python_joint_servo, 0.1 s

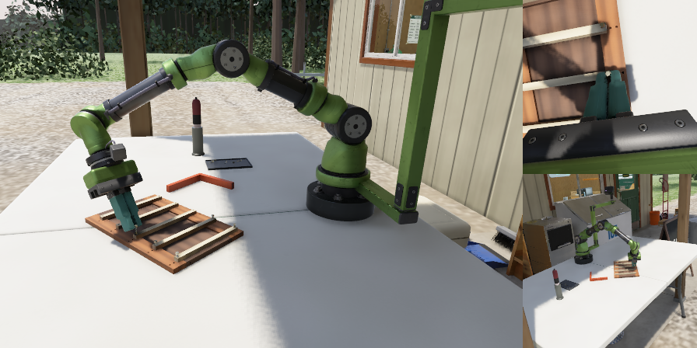R joints 0 58 0 62 -7 97 13, 493 78 38, -32 38 -87, 77 63 -1, 6. Camera 393 787 382, -22 -92 -33, -97 22 2
arm.servo_j([0.006, 1.014, -0.004, 1.074, -0.121, 1.698, 0.226])
arm.gripper.move(0.006)

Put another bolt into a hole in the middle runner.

arm.servo_j([0.007, 1.019, -0.004, 1.073, -0.119, 1.693, 0.226])
arm.gripper.move(0.000)
